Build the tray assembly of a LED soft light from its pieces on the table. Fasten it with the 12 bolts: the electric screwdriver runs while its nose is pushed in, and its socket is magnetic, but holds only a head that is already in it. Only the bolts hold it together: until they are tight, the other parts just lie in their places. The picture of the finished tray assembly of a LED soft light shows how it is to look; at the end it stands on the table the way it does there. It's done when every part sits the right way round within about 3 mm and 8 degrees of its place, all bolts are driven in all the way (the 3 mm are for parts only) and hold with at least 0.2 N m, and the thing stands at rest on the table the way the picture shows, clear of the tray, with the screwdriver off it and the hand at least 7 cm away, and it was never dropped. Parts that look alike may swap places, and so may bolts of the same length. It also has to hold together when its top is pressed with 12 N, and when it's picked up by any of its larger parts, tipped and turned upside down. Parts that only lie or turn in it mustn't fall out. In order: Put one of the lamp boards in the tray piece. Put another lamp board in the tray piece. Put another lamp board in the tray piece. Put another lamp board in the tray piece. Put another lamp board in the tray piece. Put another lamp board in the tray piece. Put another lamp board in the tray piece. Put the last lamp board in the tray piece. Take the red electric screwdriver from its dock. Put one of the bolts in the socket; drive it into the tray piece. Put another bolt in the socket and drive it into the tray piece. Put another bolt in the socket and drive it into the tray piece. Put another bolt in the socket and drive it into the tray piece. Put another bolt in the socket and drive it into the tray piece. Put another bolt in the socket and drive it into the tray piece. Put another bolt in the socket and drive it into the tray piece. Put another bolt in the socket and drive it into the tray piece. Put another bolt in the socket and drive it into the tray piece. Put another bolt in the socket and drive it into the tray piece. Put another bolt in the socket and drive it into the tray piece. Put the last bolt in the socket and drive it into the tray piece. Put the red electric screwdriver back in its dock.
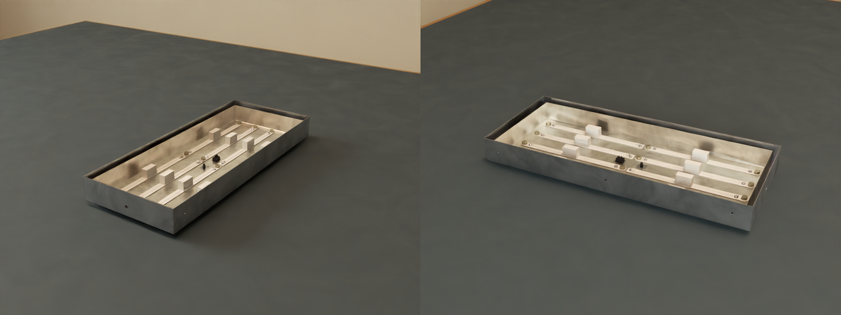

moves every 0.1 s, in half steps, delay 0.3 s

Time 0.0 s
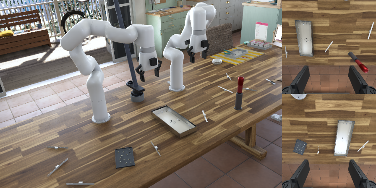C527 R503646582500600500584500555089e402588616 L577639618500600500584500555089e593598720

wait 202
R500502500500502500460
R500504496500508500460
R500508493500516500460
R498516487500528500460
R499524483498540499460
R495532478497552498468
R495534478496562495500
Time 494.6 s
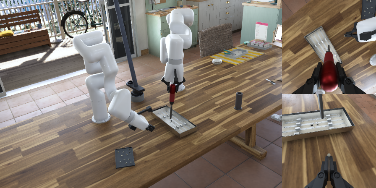C527 R500715561568570522531500405001e428590602 L532664577488599496401488501035e555591685

L466500475494500517500
L478506482496500511500
L487506490496500507500
L493506496
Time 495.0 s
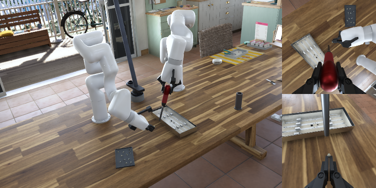C527 R500715561568570522531500405001e428590602 L523662569470595491405470503035e556592681

hold
hold
hold
hold
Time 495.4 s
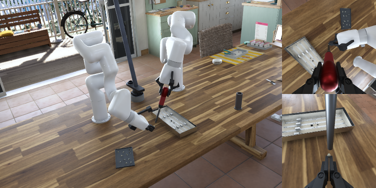C527 R500715561568570522531500405001e428590602 L521663568467594489406467503035e556593680

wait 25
R504490500
R510478499
R510476499
R504484500
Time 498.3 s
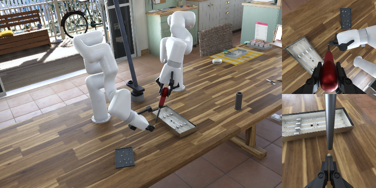C527 R500714561568569522531500405001e428589602 L521663568467594489406467503035e556593680

R503488502
R502490501
R502494501
hold
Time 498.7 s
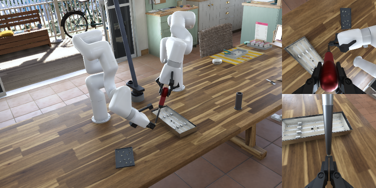C527 R501711561568570522531500405001e427589605 L521663568467594489406467503035e556593680

R502498501
R502496501
hold
hold
hold
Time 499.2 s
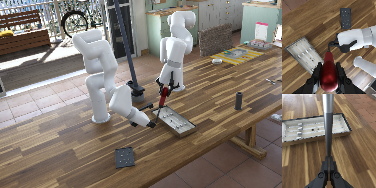C527 R502709561568570522531500405001e426588607 L521663568467594489406467503035e556593680

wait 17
L500500500497510501500
L499500502492522498500
L499500502484544495500
L499500502475570492500
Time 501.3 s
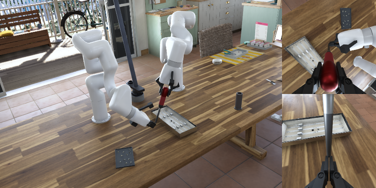C527 R502709561568570522531500405001e426588607 L521663568467594489406467506035e556593680

L500502500470584491500
L499500502470588491500
L501498503468588490500
R499500497 L499500502468588490500
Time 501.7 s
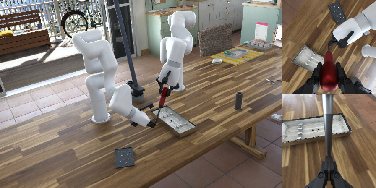C527 R502709561568570522531500405002e426588607 L521664568467594489418477553035e557593680

L502500501470586491500
L502502501471588490500
L501502503469588489500
L499502502471588490500
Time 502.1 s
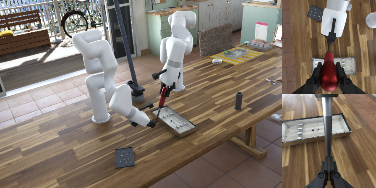C527 R502709561568570523531500405001e426588607 L522664569467594488468500595035e558593681

L502502501481560493500
L500502500492528498500
hold
hold
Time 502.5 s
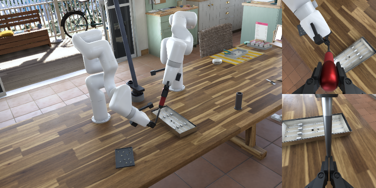C527 R502709561568570522531500405001e426588607 L522664569467594488526521594035e559593681

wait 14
R500500500500500500514
R500500500500500500503
R500496500
R494494499
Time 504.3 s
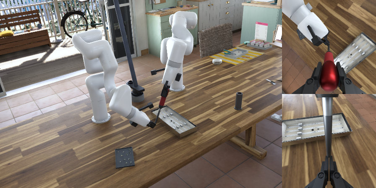C527 R502709561568570522531500405001e426588607 L522664569467594488528522593035e559593681

R486490492502502501500
R477488484503504507500
R465490472505508515500 L503496499
R455492459506512525500 L504490500
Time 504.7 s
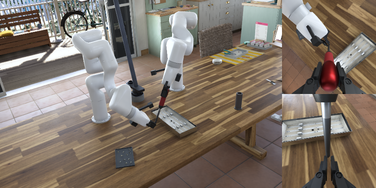C527 R501709561568570522531500405008e426588608 L521664569467594489528521594035e559593680

R445496444508516533500 L511488502501496498500
R441502434510522541500 L521486501504490498500
R439510431509526547500 L534486495508484495500
R439512426506530548500 L549486488512476491500
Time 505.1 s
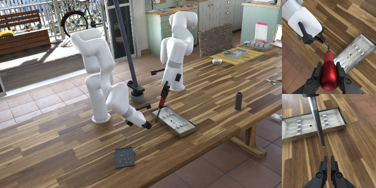C527 R493706554559578520524507403008e424588610 L522664569467594489528521594035e559593681

R439510423503532549500 L559490479515470490500
R440510424502532548500 L563496473516468489500
R441510423500530547500 L566498467515464486500
R442512426498530546500 L565500474515462486500
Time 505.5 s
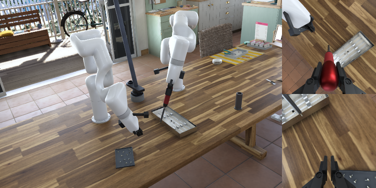C527 R479708538534593516499517402008e425589604 L530661568473596492515512598035e560594678

R446514428495530544500 L566500484514458485500
R453520439492526537500 L569504495512456484500
R460526455494520529500 L558510505509456485500
R474526473496512519500 L547518514507462485500
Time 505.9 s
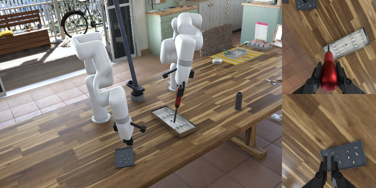C527 R468710524508599511474513404008e427591597 L543661562483599497492502600035e562598671

R485522486497508512500 L535528519504470489500
R495518497 L522538518501480494500
R500510500 L511542513499488497500
L504540505
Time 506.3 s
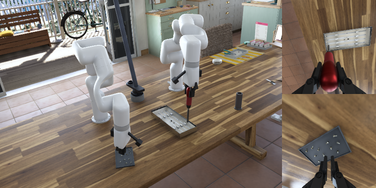C527 R459715513487599508457501410008e431595588 L557665563496600501458497591035e562599670

R500502500 L502530501
L500520500
L500510500
hold
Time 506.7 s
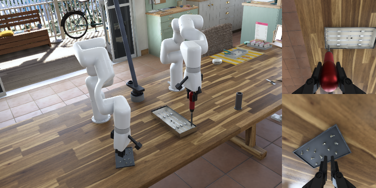C527 R459717513486599507456500410008e431595587 L559674565498600501451498587035e562598671

hold
hold
hold
hold
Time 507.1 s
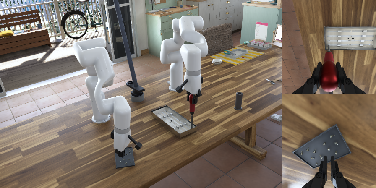C527 R459717513486599507456500410008e431596587 L559676565498600501451498587035e562598671

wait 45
L501498498
R500506500 L502498497
R500514500 L503498495
R499524502 L502500497
R497524501 L501502498
R497520501 L500504500
R498512499497500501500 L500504500
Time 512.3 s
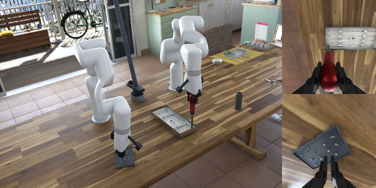C527 R459719513486599507456500410008e432596586 L559676565498600501451498587035e563599670

R499508502 L500502500
R499506502 L501502498
L501502498
L500502500
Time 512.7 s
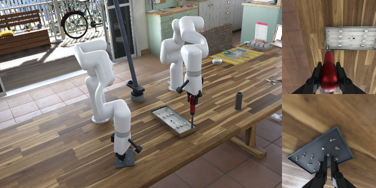C527 R458723513485599506456499410008e433597584 L560677565498600501451498587035e563599670

L500502500
hold
hold
hold
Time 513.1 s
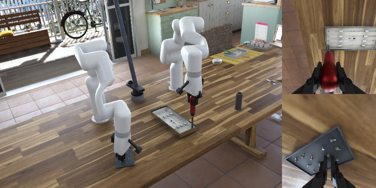C527 R458724513485599506456499410008e433597584 L560678564498600501451498587035e563599669

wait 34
L499500502
R502502501500500500492 L498502503
L499502506
hold
R500496500
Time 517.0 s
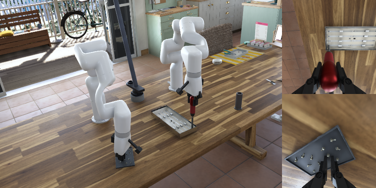C527 R458723513485599506456499410008e433597584 L560678564498600501451498587035e563599669

R500490500 L499500497
R506480506500496496500 L499500495
R514476515503492490500 L499500495
R525472532503488483500 L501500498
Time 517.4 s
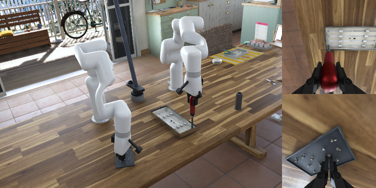C527 R458723513485599506456499410002e433597585 L559679565498600500451499587035e563598670

R535470551506484475500 L502500501
R548474568505478468500 L502500504
R555478580505472461500 L502500504
R561486585502468457500
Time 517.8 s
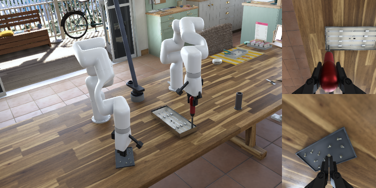C527 R462718518494600507463505407001e429593591 L560679564498600502451498587035e563599669

R561488581500470453500 L497500501
R568496581499468451500 L496502500
R571504576498466450500 L494502499
R570508570495466450500
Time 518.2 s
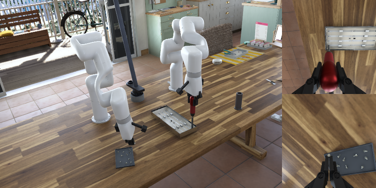C527 R473714533517598511483514402001e426590601 L560679565498600501451498587035e563599670

R568510566494470452500 L500502500
R561508558494476456500 L502502501
R550508549493480465500
R534504532494486475500 L502502501
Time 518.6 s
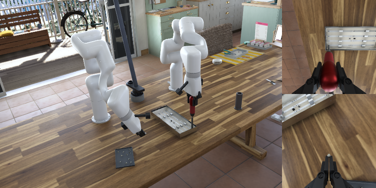C527 R488714550547586517513512402001e426588605 L559679565499600501451498587035e562599669

R522502522496492484500
hold
R502500504
R500500500
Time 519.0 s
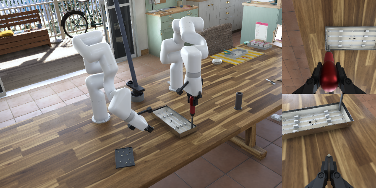C527 R499715560566572522531501405001e428589602 L559679565498600501451498587035e563599670

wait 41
L500504500
L500506500
L500508500
L500508500
L500510500
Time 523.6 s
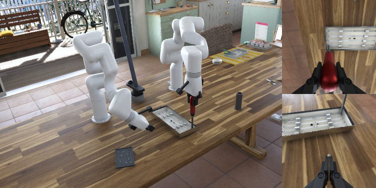C527 R500715561567571522531500405001e428589602 L560679565498600501451498587035e563599670

L499510502
L499510502
hold
hold
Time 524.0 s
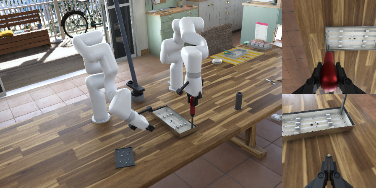C527 R500715561567571522531500405001e428589602 L560679565498600501451498587035e563599669

hold
hold
hold
hold
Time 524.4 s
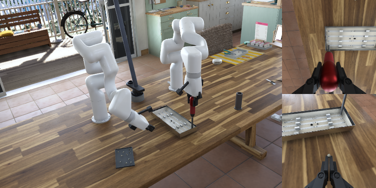C527 R500715561567571522531500405001e428589602 L560679565498600501451498587035e563599669

L501508503
hold
hold
L499508502
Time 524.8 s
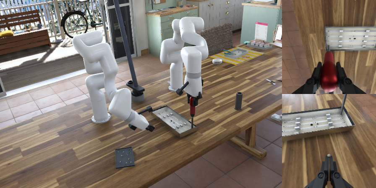C527 R500715561567571522531500405001e428589602 L560679565498600501451498587035e563599669

hold
hold
hold
L499510502
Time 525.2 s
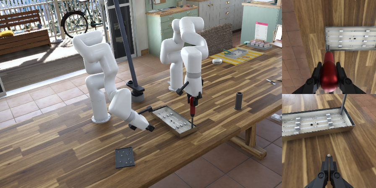C527 R500715561567571522531500405001e428589602 L560679565498600501451499587035e563599670

hold
hold
hold
hold
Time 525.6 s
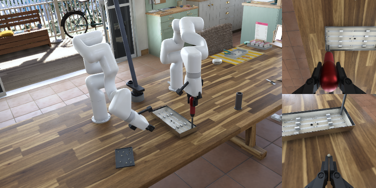C527 R500715561567571522531500405001e428589602 L560680565498600501451499587035e563599670

hold
hold
hold
hold
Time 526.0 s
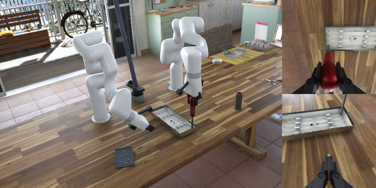C527 R500715561567571522531500405001e428589602 L559680565498600501451499587035e563599670

hold
hold
hold
L499510502
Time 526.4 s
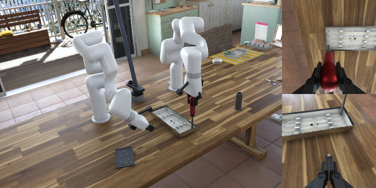C527 R500715561567571522531500405001e428589602 L559680565498600501451499587035e563599670

hold
hold
L501508503
hold
